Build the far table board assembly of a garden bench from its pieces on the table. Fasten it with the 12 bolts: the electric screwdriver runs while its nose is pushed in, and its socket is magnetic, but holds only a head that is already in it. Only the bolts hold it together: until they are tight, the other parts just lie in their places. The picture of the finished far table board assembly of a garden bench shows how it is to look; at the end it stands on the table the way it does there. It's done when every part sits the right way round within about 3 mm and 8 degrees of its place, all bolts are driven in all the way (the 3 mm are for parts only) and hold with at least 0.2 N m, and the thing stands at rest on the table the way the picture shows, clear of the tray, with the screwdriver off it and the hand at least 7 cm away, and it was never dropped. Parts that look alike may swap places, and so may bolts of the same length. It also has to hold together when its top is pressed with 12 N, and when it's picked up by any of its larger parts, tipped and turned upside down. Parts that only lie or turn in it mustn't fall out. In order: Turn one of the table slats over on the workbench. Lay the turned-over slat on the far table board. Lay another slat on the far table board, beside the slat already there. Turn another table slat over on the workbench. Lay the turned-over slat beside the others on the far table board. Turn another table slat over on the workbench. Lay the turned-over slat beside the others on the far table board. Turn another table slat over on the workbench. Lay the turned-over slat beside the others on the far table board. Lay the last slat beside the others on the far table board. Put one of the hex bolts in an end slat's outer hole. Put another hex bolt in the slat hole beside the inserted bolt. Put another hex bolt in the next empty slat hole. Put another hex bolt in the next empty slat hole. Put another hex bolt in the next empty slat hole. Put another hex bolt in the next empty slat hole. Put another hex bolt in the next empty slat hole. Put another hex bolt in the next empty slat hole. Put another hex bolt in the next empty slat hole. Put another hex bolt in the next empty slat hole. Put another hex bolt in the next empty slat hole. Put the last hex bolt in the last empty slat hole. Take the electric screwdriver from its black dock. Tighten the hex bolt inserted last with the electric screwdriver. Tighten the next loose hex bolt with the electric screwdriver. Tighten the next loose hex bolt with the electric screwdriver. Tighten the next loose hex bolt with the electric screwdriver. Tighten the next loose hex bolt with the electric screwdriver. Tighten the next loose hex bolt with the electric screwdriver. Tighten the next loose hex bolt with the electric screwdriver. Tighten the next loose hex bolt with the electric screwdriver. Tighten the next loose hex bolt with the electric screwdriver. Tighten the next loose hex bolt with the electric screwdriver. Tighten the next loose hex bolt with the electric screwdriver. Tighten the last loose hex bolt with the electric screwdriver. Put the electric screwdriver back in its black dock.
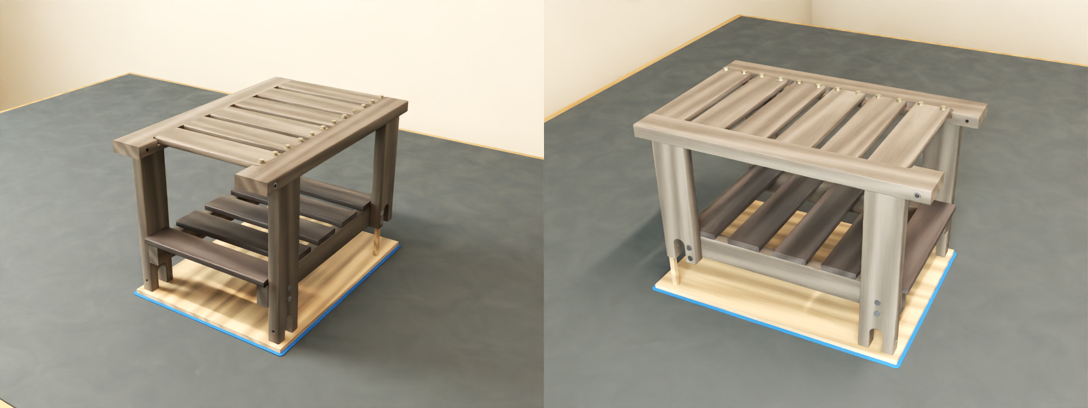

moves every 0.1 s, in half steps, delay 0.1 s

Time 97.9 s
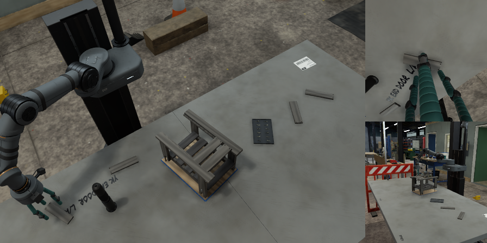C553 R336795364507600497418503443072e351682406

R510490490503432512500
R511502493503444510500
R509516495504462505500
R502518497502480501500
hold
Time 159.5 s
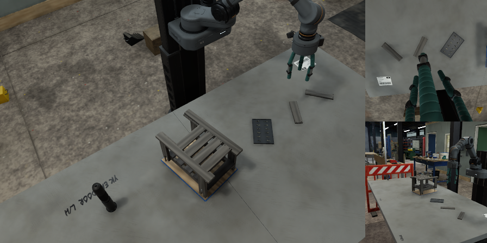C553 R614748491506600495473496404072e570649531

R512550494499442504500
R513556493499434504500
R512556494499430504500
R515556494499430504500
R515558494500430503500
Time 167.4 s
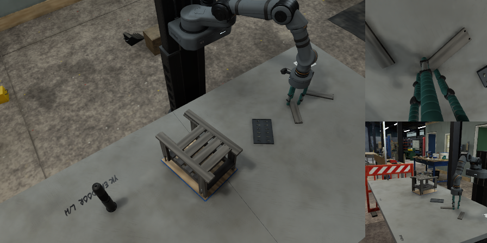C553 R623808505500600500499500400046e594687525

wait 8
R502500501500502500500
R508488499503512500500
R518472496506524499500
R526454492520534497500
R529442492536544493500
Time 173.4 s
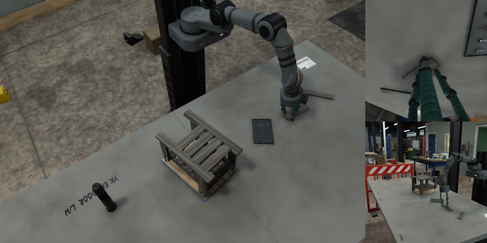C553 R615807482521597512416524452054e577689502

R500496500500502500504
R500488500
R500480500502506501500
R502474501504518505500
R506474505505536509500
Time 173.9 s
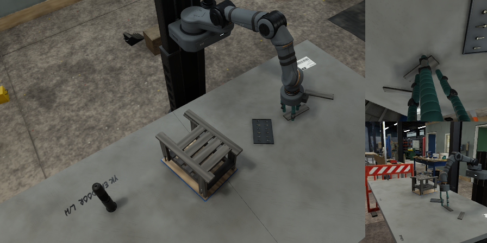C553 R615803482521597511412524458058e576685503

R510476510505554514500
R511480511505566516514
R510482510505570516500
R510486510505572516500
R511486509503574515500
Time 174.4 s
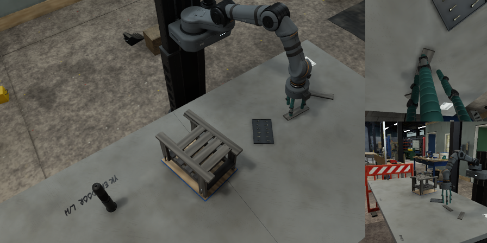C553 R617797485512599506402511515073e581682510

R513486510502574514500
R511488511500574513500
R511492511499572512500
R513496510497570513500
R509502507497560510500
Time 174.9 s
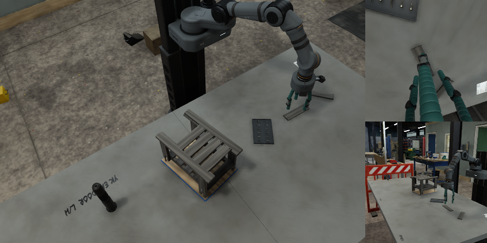C553 R621795488503600502433501574072e586683517

R506510505497544508500
R502512504498526503500
hold
R499502502500502500500
hold
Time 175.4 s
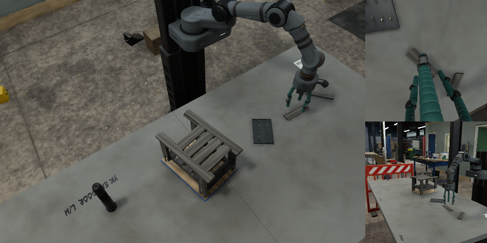C553 R621796489500600500451500587072e588685519

hold
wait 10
R501512498
R503526500
R503536500
R503538500
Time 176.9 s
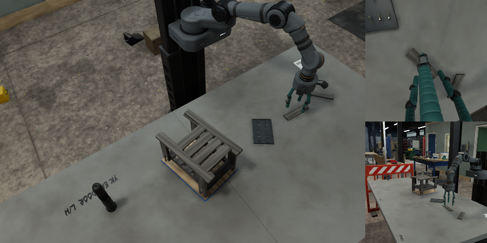C553 R622800489500600500451500587072e589689518

R500532500
R501524498
R501518498
R502512501
R502506501
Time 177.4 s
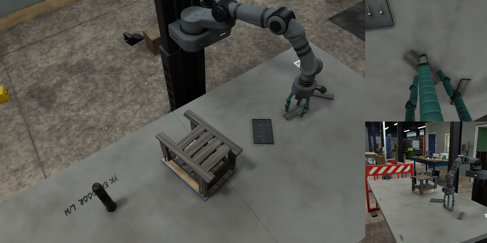C553 R622807489500600500451500587072e590694518

hold
hold
R498500499500500500474
hold
hold
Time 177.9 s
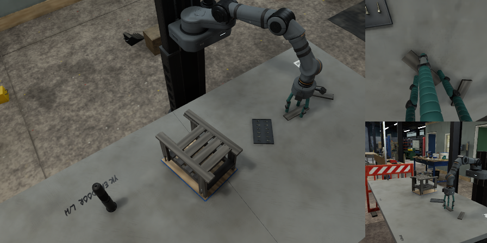C553 R622808489500600500451500587061e590694518

hold
hold
hold
hold
hold
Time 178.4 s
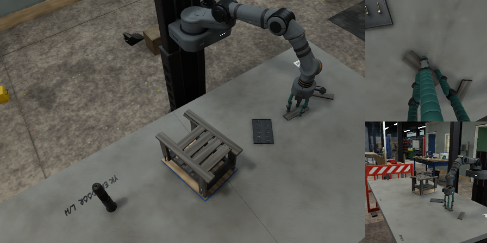C553 R622808489500600500451500587054e590694518

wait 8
R497490500
R490472497
R473454489
R452440481500498500500
R433434476
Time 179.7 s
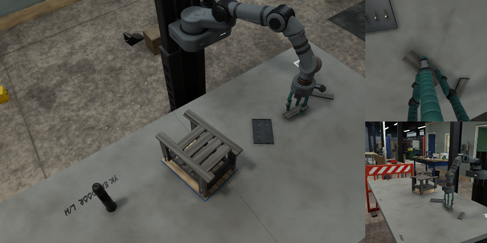C553 R618801487500600500450501587054e586685517

R425434473500496503500
R421436472500496503500
R419438470500496503500
R416438471500496503500
R418440472502496504500
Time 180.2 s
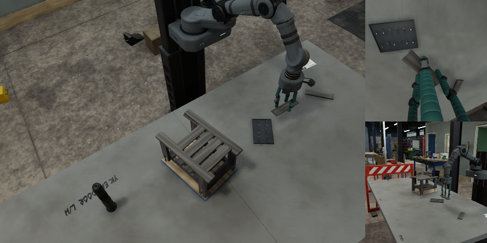C553 R598783480501600498447502585054e571667515

R416440471502496504500
R418440469500496503500
R418442469500496503500
R418442469502496501500
R418444469502496501500
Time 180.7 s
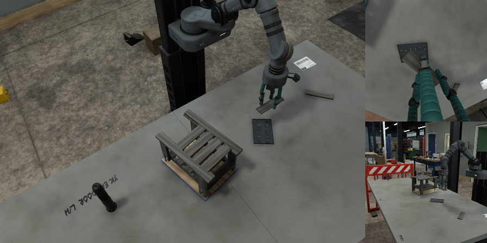C553 R576767472499600498444501583054e555655514

R416446468500496503500
R413450468500496503500e452480501
R412456467
R408462465499496502500
R405468462
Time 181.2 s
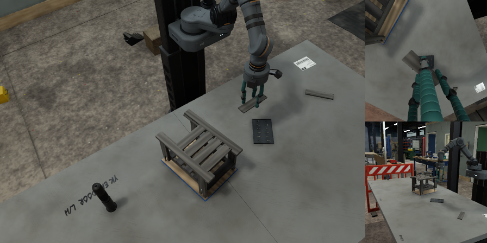C553 R553753463499600498441501581054e541649513

R403474463502496501500
R401480464502494501500
R401486464
R403492463499496502500
R403498463499496502500
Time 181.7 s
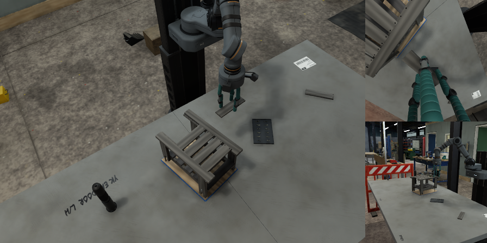C553 R526748453498600498438500578054e526648506

R403502463499496502500
R401502464499496502500
R403502465499494502500
R401500464499494502500
R401498464499496502500
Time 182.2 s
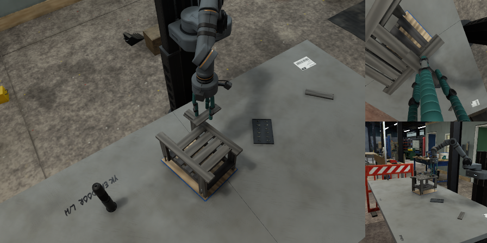C553 R500748443497600498434500575054e510651497

R404498464497496500500
R407500466497496500500
R428510475499496502500
R463524486499498502500
R489524494
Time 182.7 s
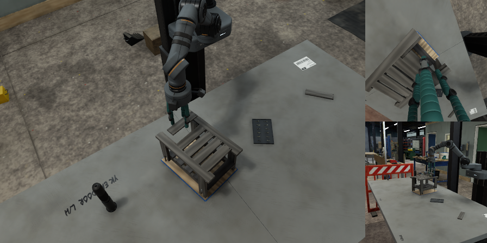C553 R477749435497600497431500572054e497657490

R500512500
hold
hold
hold
hold
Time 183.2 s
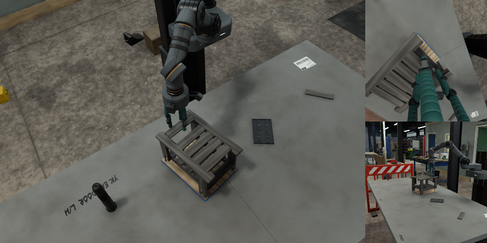C553 R477752435497600497431500573054e497657490

hold
hold
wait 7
R501506498
R501518498
R501526498
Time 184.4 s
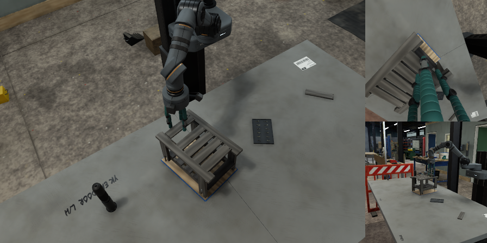C553 R477753435497600497431500573054e497658489

R503522500
R503512500
R503504502
R504502505
R502502504502500497500
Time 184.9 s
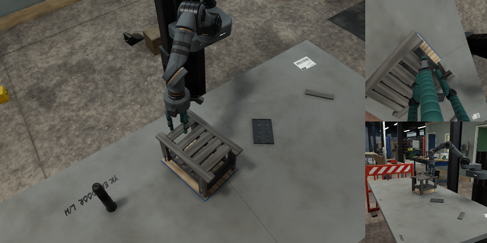C553 R478757435497600496431500572054e498659489

R502504501504500495500
R502506501505500494500
R502504501504500495500
R500504500
R500504500
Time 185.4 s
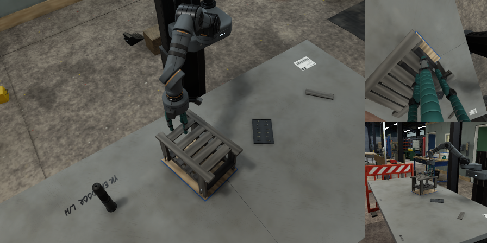C553 R478758435500600500431500573054e495661487

R500504500
hold
R500502500
hold
hold
hold
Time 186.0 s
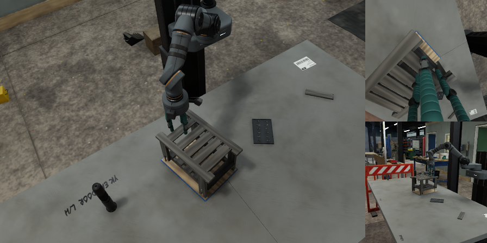C553 R478758435500600499431501573054e495661486

R500500500500500500515
R500500500500500500507
hold
hold
hold
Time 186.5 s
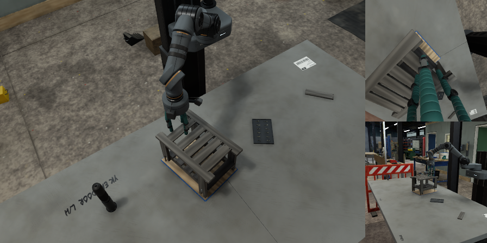C553 R478758435500600499431501573061e495661486

hold
hold
R499498502493500492500
R498496503485500486500
R496494505484500485500
R500494503487500487500
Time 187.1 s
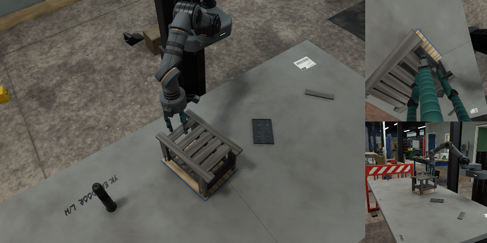C553 R477758436508599492432512572061e492658490

R502498497
R504500495
R505500494
R505500494
R505500494
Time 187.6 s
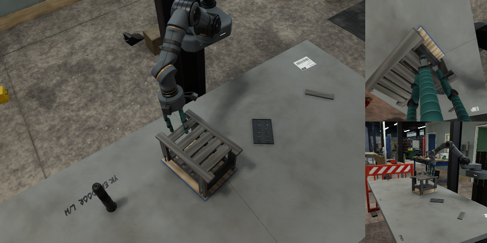C553 R478757434511599489432516572061e492658491

R505500494
R505502496
R505500496
hold
hold
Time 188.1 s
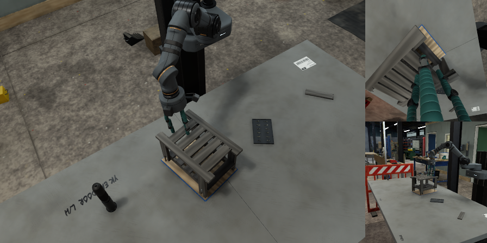C553 R479757433511599489432515572061e493658490

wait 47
R499498502
R499492504
R510482510500502500500
R529472515500506500511
R557470524503512500500
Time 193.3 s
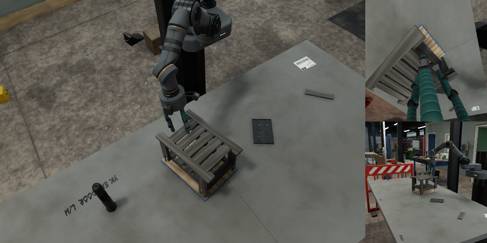C553 R481755435511599488433516572061e495655493

R582474535504516501500
R593480539504518501500
R597484542506518499500
R595490541506518499500
R595494541506520499500
